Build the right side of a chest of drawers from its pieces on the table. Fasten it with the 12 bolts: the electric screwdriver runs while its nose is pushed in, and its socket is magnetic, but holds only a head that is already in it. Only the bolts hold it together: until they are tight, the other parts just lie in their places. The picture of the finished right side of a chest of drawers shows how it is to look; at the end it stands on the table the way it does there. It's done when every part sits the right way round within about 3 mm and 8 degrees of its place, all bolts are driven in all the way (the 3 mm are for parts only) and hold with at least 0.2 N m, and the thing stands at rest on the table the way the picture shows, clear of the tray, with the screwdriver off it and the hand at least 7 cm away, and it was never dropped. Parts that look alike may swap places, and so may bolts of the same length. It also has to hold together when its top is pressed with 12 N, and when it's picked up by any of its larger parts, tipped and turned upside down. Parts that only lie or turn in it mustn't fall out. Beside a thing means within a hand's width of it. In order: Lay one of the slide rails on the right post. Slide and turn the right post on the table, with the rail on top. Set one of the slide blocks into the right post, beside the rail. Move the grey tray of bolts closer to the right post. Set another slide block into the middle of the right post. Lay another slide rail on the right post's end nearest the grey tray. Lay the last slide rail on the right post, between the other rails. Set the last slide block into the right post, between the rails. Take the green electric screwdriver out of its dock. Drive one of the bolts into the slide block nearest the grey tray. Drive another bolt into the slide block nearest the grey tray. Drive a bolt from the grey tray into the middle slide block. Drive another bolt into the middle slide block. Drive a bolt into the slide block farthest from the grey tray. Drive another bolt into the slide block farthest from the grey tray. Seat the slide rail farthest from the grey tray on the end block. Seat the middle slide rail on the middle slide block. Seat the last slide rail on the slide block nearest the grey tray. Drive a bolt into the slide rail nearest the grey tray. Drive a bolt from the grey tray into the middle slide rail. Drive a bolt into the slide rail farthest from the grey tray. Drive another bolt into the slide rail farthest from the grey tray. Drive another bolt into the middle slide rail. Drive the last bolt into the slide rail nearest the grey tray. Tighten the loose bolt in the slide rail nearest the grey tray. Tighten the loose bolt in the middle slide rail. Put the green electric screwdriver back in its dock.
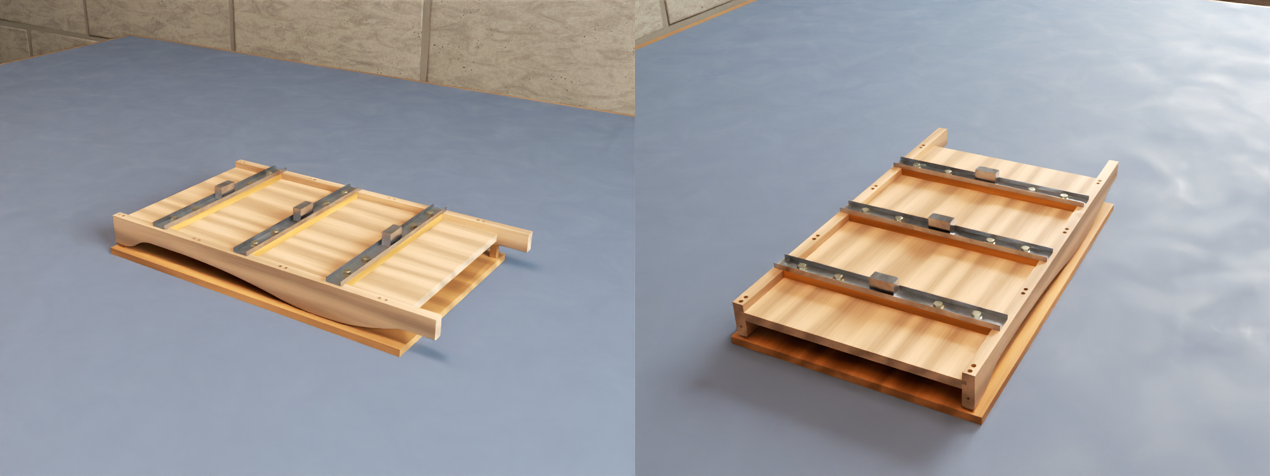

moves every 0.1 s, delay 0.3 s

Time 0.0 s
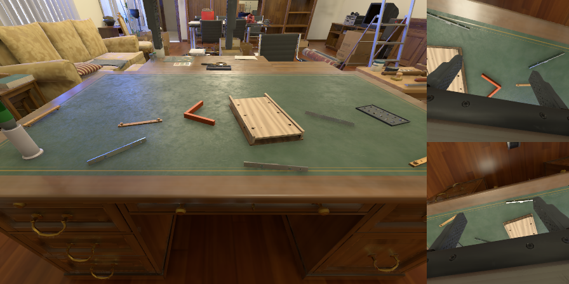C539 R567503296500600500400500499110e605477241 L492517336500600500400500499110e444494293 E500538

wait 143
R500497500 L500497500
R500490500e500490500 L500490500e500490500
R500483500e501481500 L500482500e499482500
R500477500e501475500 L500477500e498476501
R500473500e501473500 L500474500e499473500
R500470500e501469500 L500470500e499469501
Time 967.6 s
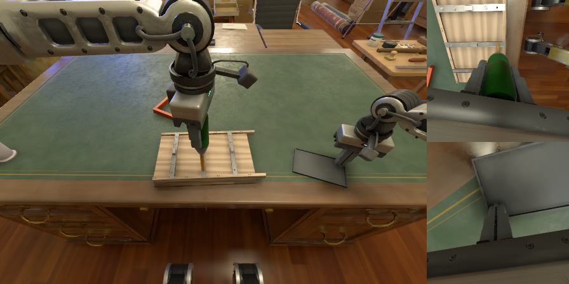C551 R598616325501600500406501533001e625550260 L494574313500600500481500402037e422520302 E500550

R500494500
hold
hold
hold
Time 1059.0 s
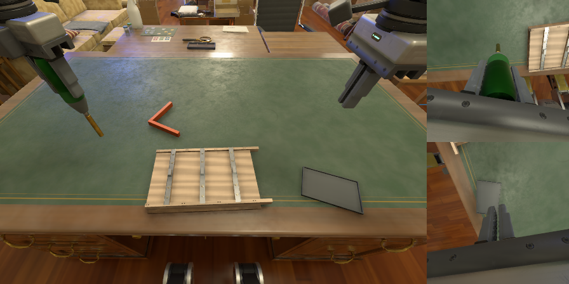C551 R565555319500600500499500600005e618527278 L429554325500600500595500470037e385514270 E500550

E597500
E580500
hold
hold
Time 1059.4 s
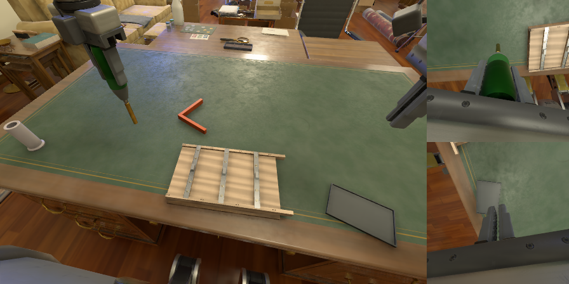C551 R584555302500600500522500597005e626527249 L454554339500600500586500448037e398514297 E514550

hold
hold
hold
hold
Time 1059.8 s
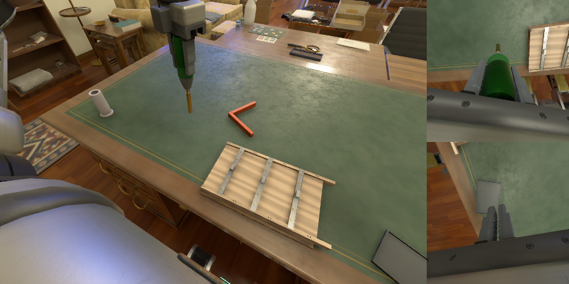C551 R600555277500600500548500588005e626527215 L485554348500600500569500427037e419514322 E529550

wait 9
L496499501
L489498503
L480498507
L472497511
L464498514500501500500
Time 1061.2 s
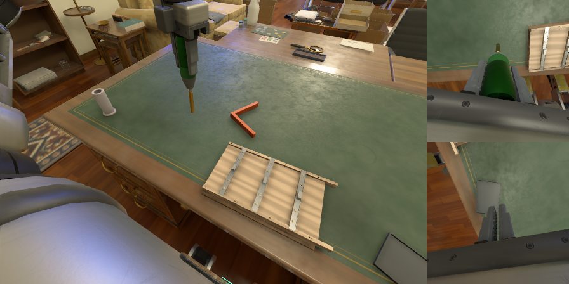C551 R600555276500600500548500587005e626527214 L485554349500600500568500427037e419514323 E530550

L459501517
L455502518500504500500
L453501519500507500500
L452499519500510500500
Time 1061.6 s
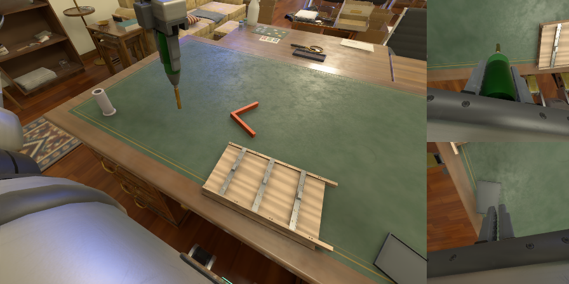C551 R600555276500600500548500587005e626527214 L473553353501600500568500426037e412517319 E530550

L450498518500512501500
L450499518501514501500
L451500518501514500500
L452500519500514500500
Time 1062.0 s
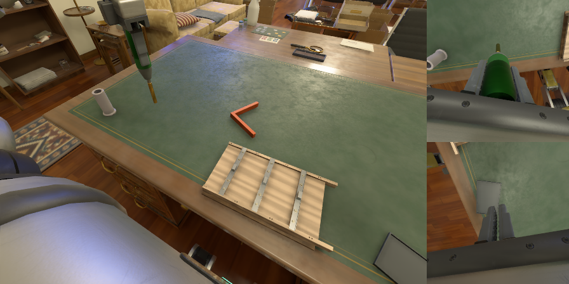C551 R600555276500600500548500587005e626527214 L453554361501600499560499420037e404521313 E530550

L453499519500515500500
L454499518500515500500
L455499517500514501500
L455498517501514501500e503494503
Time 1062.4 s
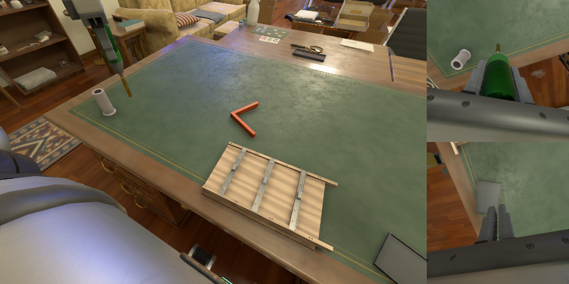C551 R600555276500600500548500587005e626527214 L431554369501600500542499409037e399524309 E530550

L454497518501515500500
L457497517501514500500
L464498517500512501500
L474497514500509501500
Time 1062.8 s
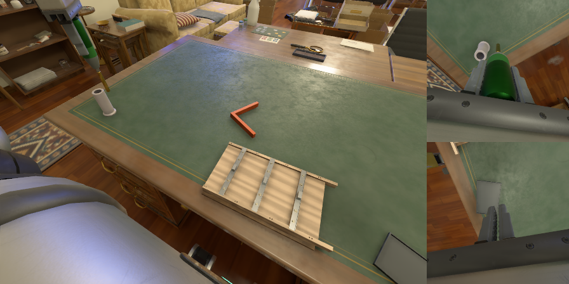C551 R600555276500600500548500587005e626527214 L411555376501600499522499402037e400524309 E530550

L483497509501506501500
L491498504501503501500
hold
hold
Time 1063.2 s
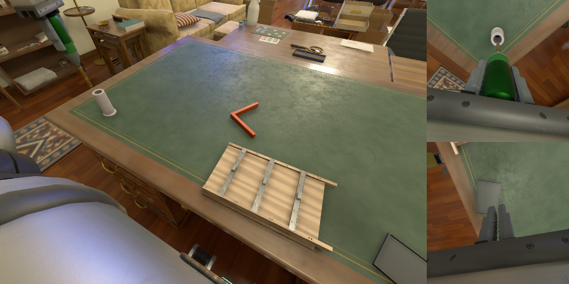C551 R600556276500600500548500587005e626527214 L394555382501600499505499400037e406520314 E530550

hold
hold
hold
hold
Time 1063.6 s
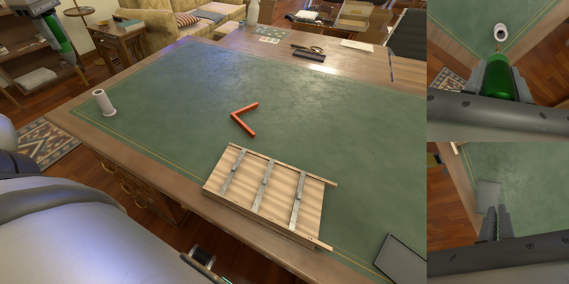C551 R600556276500600500548500587005e626527214 L392555384500600500502500400037e407519315 E530550

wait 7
L501499500
L504501499
L508503498
L512507497
L513510497500501499500
L510513498
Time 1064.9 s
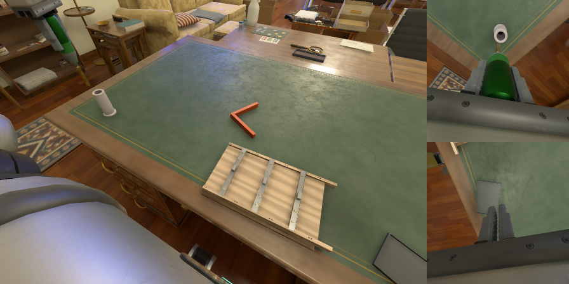C551 R600556276500600500548500587005e626527214 L393555383500600500502500400037e407520315 E530550

L506516499
L503520499
L501523498
L500526498
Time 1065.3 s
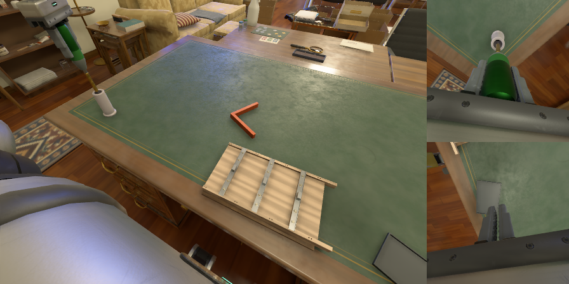C551 R600556276500600500548500587005e626527214 L398561383500600500501500400037e404523313 E530550

L499528499
L499527499
L500523499
L501517500
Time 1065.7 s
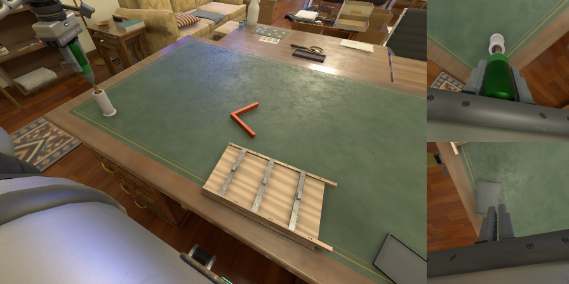C551 R600556276500600500548500587005e626527214 L398572382501600500501500400037e401526311 E530550

L500512500
L500508500
L500511500
L500512500
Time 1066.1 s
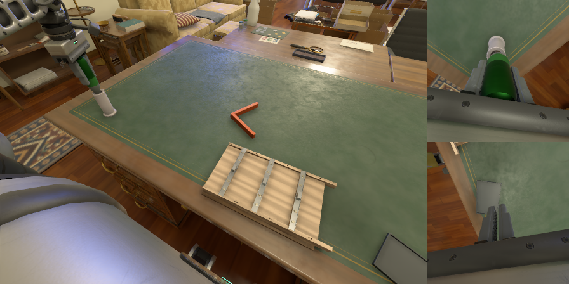C550 R600556276500600500548500587005e626527214 L398581382501600500501500400037e400529310 E530550

L500513500
hold
L499514500
hold
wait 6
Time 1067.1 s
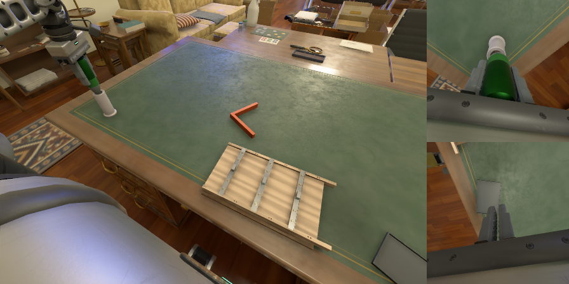C550 R600556276500600500548500587005e626527215 L398581383500600500501500400037e400529311 E530550

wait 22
L500513500
L500510499
L499506499
L499500499
L499495499
L499492500
L500491500
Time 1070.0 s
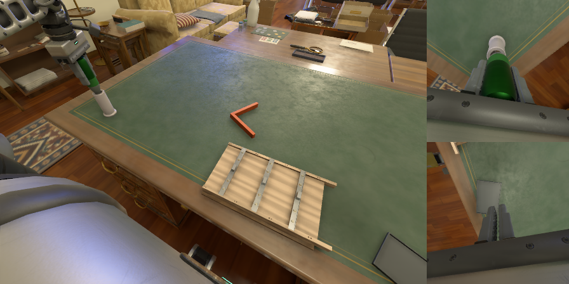C550 R600556276500600500548500587005e626527214 L398581382500600500501500400037e400529310 E530550

L500495500
hold
hold
hold
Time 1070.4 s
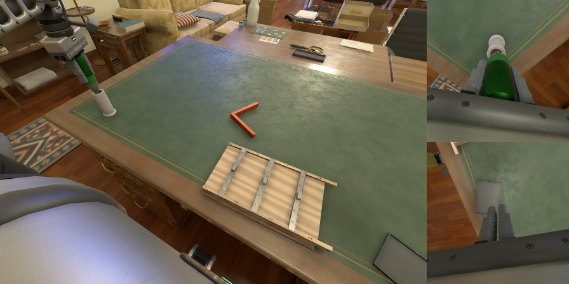C551 R600555276500600500548500587005e626527214 L398579382501600500501500400037e400528310 E530550

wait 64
L500498500
hold
L500499501
L500500502
L500501502
L500502501
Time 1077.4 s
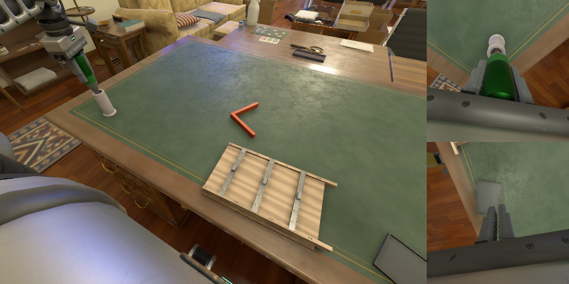C551 R600556276500600500548500587005e626527214 L398579382501600500501500400037e400528310 E530550

L500503500
L501504500
L501504500
L500503500
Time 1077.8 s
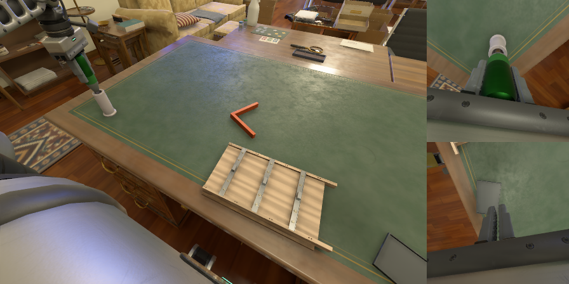C551 R600556276500600500548500587005e626527214 L398580383501600500501500400037e401528310 E530550

L500503500
L500504500
L501503500
L500502499
